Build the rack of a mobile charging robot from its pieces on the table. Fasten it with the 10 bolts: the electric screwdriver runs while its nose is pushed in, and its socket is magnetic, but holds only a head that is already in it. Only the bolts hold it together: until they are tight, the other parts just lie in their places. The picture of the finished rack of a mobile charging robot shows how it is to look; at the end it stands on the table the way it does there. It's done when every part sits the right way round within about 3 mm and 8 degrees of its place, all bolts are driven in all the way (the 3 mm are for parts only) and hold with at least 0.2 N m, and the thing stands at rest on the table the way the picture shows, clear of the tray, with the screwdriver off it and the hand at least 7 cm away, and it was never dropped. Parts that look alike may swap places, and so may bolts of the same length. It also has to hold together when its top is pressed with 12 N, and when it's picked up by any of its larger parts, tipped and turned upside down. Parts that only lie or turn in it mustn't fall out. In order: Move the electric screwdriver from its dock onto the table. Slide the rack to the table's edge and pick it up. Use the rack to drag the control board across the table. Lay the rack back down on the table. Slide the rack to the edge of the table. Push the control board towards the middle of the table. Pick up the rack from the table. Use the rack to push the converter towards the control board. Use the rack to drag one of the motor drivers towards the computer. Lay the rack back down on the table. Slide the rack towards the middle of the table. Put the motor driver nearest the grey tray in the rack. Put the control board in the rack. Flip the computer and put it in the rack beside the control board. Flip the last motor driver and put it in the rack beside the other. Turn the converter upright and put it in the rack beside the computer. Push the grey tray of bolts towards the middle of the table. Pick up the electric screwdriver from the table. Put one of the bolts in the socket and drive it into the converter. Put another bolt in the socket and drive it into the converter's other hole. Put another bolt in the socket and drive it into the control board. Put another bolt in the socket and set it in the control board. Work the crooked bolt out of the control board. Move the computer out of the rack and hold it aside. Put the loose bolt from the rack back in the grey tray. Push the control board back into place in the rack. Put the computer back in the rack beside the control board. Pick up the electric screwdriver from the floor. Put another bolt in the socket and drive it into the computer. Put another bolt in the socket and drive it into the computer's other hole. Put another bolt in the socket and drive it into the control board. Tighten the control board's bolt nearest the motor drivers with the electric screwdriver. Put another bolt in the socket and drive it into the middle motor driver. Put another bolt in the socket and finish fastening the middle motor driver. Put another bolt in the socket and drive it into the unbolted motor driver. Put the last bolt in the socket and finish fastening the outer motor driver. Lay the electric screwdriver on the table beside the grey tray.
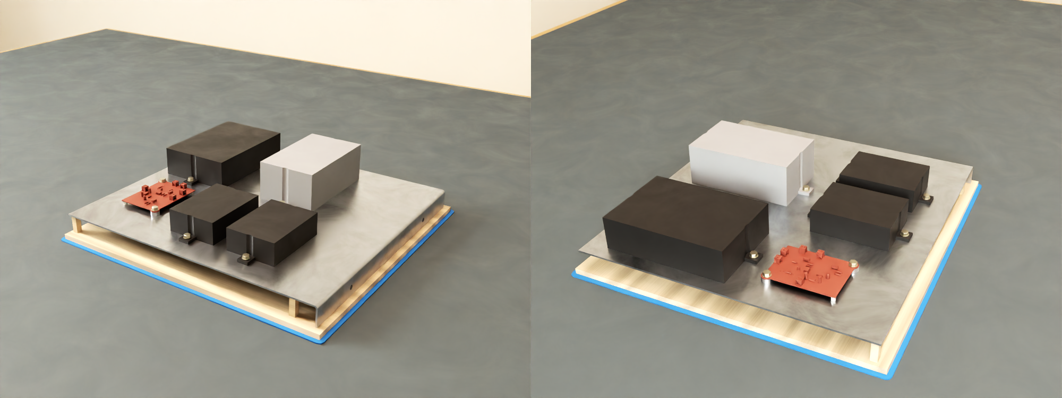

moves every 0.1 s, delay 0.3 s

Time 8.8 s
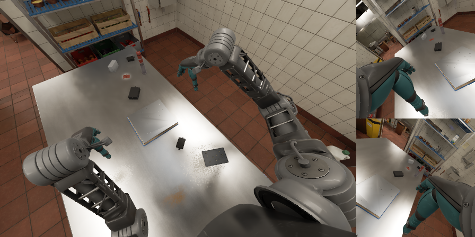C561 R511601353500600500439500579096t515488623i521606624m504606625r487607622e599603315 L426614284500600500561500421096t515512623i521394624m504394625r487393622e458638215 E462561

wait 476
R500502500 L500502500
R500509500e500509500 L500509500e500509500
R500517500e500518500 L500517500e500518501
R500525500e499526501 L500525500e499526501
R500527500e499528501 L500527500e499528501
R500528500e500529501 L500528500e500529501
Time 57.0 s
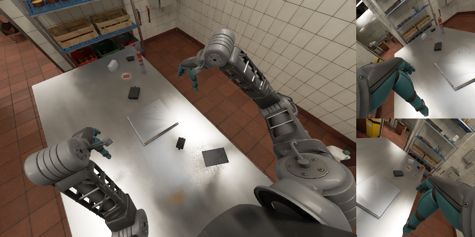C561 R511602353500600500439500579096t515488623i521606624m504606625r487607622e599603314 L426615284500600500561500421096t515512623i521394624m504394625r487393622e458638215 E462561

R500525499e500526501 L500524500e500527503
R500518500e500519502 L500518500e499521504
R500509500 L500509500
hold
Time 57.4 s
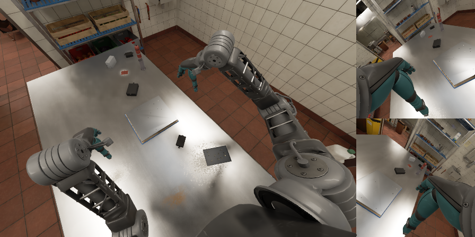C561 R510601353500600500438500579096t515488623i521606624m504606625r487607622e599602315 L426614283500600500562500421096t515512623i521394624m504394625r487393622e459636214 E462561

hold
hold
hold
hold
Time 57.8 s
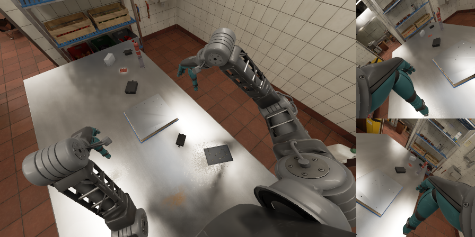C562 R507596353500600500438500579096t515488623i521606624m504606625r487607622e596598315 L423609283500600500562500421096t515512623i521394624m504394625r487393622e455633214 E462561

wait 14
R497499500501499501500 L496498499502501501500e493501498
R492497499503497504500 L488494497504503502500e483502493
R485495497506494507500 L478488494507505504500e471502486
R479493497508492509500 L470482492511508506500e462501479
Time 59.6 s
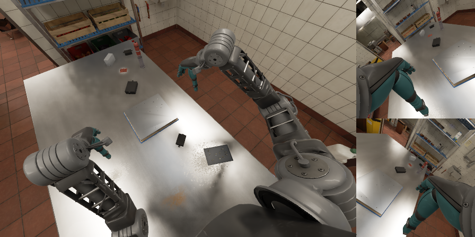C562 R507597353500600500438500579096t515488623i521606624m504606625r487607622e596598315 L423610283500600500562500421096t515512623i521394624m504394625r487393622e456634214 E462561

R476492496509491510500 L465480491513509507500e458501473
R474492497510490511500 L463479491514510507500e458499469
R474492497511490512500 L463479491514510507500e459497466
R474493497510490512500 L463479491514510507500e464496466
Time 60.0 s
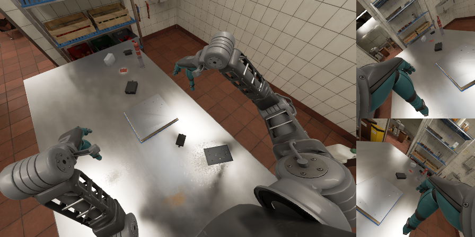C562 R502595352492599507433489574096t515488623i521606624m504606625r487607622e595600314 L415605281495599510556511418096t515512623i521394624m504394625r487393622e445634209 E462561

R475493496510490512500 L464480491513510507500
R476493497510491511500 L464481492513509507500
R480494498508492510500 L470484493511508506500
R486496498506494507500 L478489495508506504500
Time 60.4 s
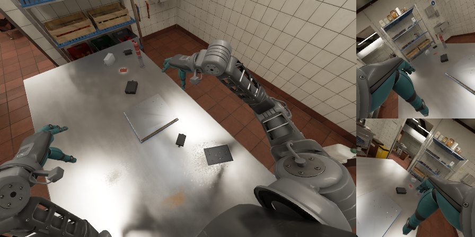C562 R490591352474595519427468560096t515488623i521606624m504606625r487607622e594605312 L399596279488595530541532415096t515512623i521394624m504394625r487393622e428633196 E462561

R491498499503497504500 L487493497505503502500
R496499500502499502500
L499500500501500500500
hold
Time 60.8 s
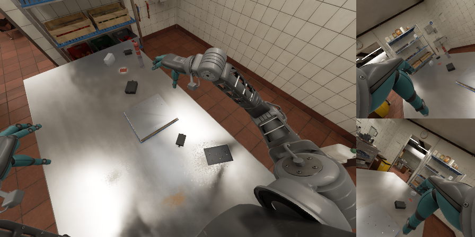C562 R481588351459588526426452547096t515488623i521606624m504606625r487607622e592609310 L387589276485588546528548417096t515512623i521394624m504394625r487393622e424632190 E462561

hold
hold
hold
hold
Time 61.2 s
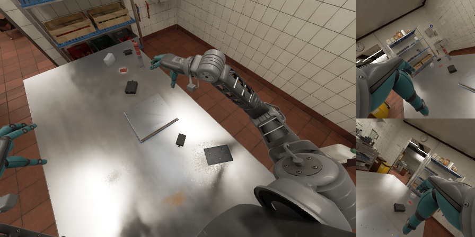C562 R480588351458586527427450546096t515488623i521606624m504606625r487607622e591610310 L386588276485586548527550418096t515512623i521394624m504394625r487393622e424632190 E462561

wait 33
B500499503
B500497509
B500493517
B500490525
B500487532
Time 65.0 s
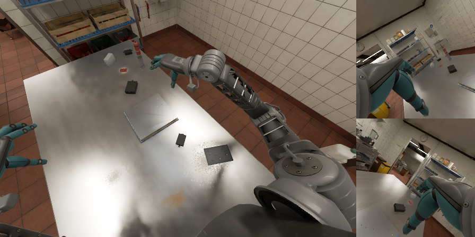C562 R480588351458586527427450546096t515488623i521606624m504606625r487607622e591610310 L385588276484586548527550418096t515512623i521394624m504394625r487393622e424632190 E462561

B499484540
B498480547
B498477554
R501500500 B497474559
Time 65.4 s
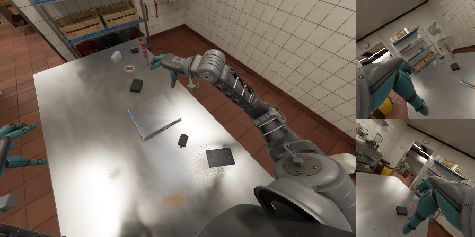C562 R479588351457587527426450545096t515488623i521606624m504606625r487607622e591610311 L385588275484586548528550418096t515512623i521394624m504394625r487393622e425632189 E462561

B495471565
B493469570
B491466575
B488464579
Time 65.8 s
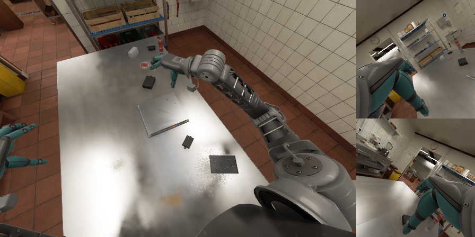C562 R478588351457587526426450544096t515488623i521606624m504606625r487607622e590610312 L385588274483586548529550419096t515512623i521394624m504394625r487393622e426632189 E462561

B485463583
B482462585
B480462587
B477462588
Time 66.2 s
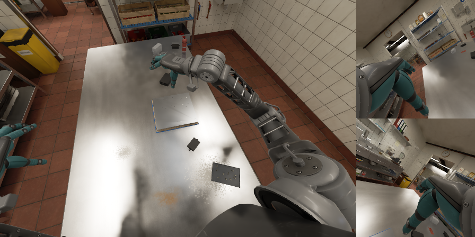C561 R479590351457587525425450543096t515488623i521606624m504606625r487607622e592612315 L388590272482586547531550419096t515512623i521394624m504394625r487393622e430635188 E462561

B474463589
B472465589
B471468588
B469471585
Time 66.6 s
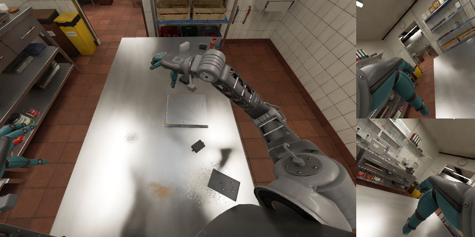C562 R481592349457587525425450543096t515488623i521606624m504606625r487607622e594613313 L389592271483586547530550419096t515512623i521394624m504394625r487393622e431636186 E462561

B469474583
B469477580
B470480577
B471483572
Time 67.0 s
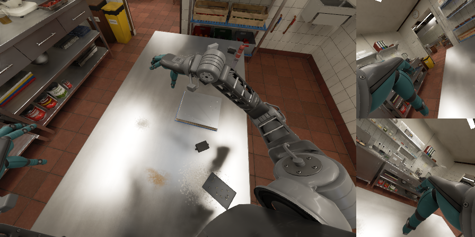C562 R480592349457587526425450543096t515488623i521606624m504606625r487607622e592614311 L387592271483586548530550419096t515512623i521394624m504394625r487393622e429636186 E462561

B473486567
B475489562
B478492556
B480494549
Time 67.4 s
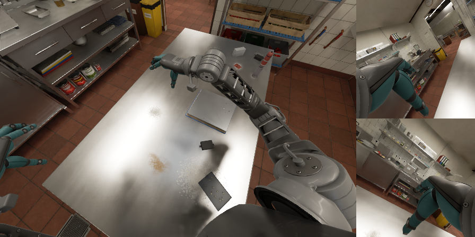C562 R481590351457587526425450544096t515488623i521606624m504606625r487607622e593612313 L388590275483586548529550419096t515512623i521394624m504394625r487393622e428635189 E462561

B483495542
B486496535
B490498527
B493499520
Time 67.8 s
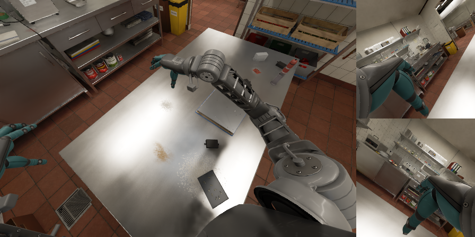C562 R485592350458587526426450545096t515488623i521606624m504606625r487607622e597614311 L391593274484586548528550418096t515512623i521394624m504394625r487393622e431637188 E462561

B496499512
hold
hold
hold
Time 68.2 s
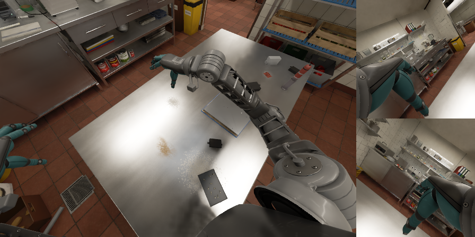C562 R483591352458587527426450545096t515488623i521606624m504606625r487607622e594613313 L389591277484586548528550418096t515512623i521394624m504394625r487393622e428636191 E462561

hold
hold
hold
hold
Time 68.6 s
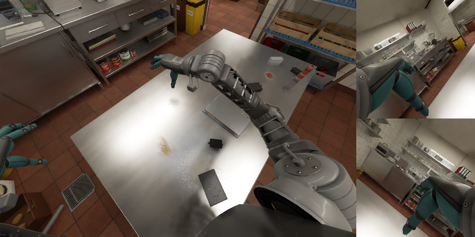C562 R487592347458586527426450545096t515488623i521606624m504606625r487607622e599613306 L393592272484586548528550418096t515512623i521394624m504394625r487393622e432636186 E462561

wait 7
Rr500498500
Ri501500500m501500500r500475500
Ri502500500m502500500r501445484
Ri502500500r502441459
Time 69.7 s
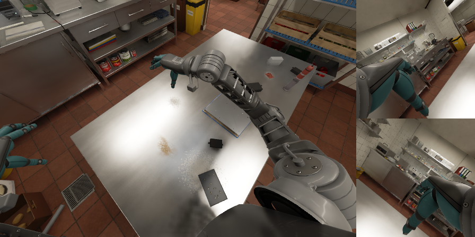C562 R487592347458587527426450545096t515488623i521606624m504606625r487607622e599613306 L393592272484586548528550418096t515512623i521394624m504394625r487393622e432636186 E462561

Rr502463446
Rr501489465
Rr501499485
Rr501500495
